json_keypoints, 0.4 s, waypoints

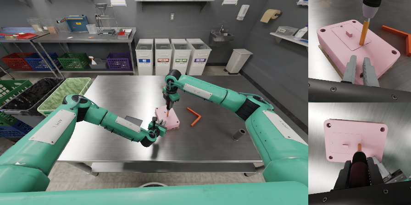R 613 -119 196, 1 0 -100, -89 -46 -1, 30. L 557 -82 80, 77 -49 -41, -53 -85 0, 14. Base. Camera 137 -3 710, 70 -2 -72, -3 -100 0
{"right": {"points": [612.3, -119.1, 316.1, 635.0, -107.2, 196.3, 590.9, -130.3, 196.0]}, "left": {"points": [464.3, -22.9, 128.8, 548.0, -95.7, 80.1, 566.0, -67.3, 80.1]}, "base": [0.0, 0.0, 0.000]}

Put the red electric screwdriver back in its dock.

{"right": {"points": [613.6, -118.7, 335.0, 625.4, -111.2, 214.9, 599.2, -124.9, 215.1]}, "left": {"points": [464.2, -22.6, 126.9, 548.0, -95.3, 78.1, 566.0, -66.8, 78.2]}}
